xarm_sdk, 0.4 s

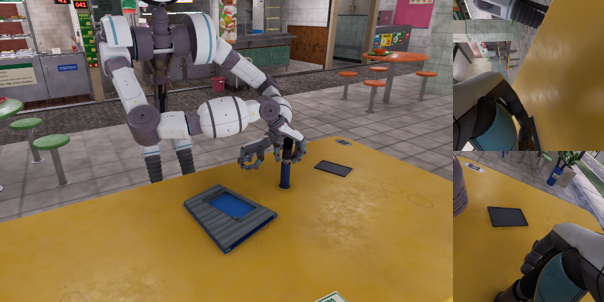R 592 341 894, -6 -5 -100, 33 94 -7, 42, tips 21 21 153, 34 84 155, 9 83 154. L 457 228 808, 59 -59 -55, 71 71 0, 0, tips 24 -51 133, 28 -66 135, 9 -55 81. Base. Camera 1529 -368 1458, -83 38 -42, 43 90 -3
right.set_servo_cartesian([592.2, 340.6, 894.4, -175.9, -2.3, 160.2])
right.set_gripper_position(301)
right.move_thumb(21.5, 21.1, 152.9)
right.move_index(33.6, 83.9, 154.6)
right.move_middle(8.9, 83.4, 154.3)
left.set_servo_cartesian([457.3, 228.2, 807.8, 179.9, 56.8, 134.8])
left.set_gripper_position(0)
left.move_thumb(24.4, -50.7, 132.9)
left.move_index(27.6, -66.3, 135.4)
left.move_middle(8.7, -55.4, 80.8)
base.move(0.0, 0.0, 0.0)

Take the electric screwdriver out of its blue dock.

right.set_servo_cartesian([592.4, 340.4, 893.2, -175.8, -2.4, 160.3])
right.set_gripper_position(248)
right.move_thumb(21.3, 21.1, 152.9)
right.move_index(33.6, 75.7, 154.6)
right.move_middle(8.9, 75.2, 154.3)
left.set_servo_cartesian([457.6, 228.3, 807.7, 179.9, 56.8, 134.8])
left.move_thumb(25.1, -53.3, 131.8)
left.move_index(27.6, -63.9, 134.1)
left.move_middle(8.7, -55.4, 81.0)
base.move(0.1, 0.1, 0.0)
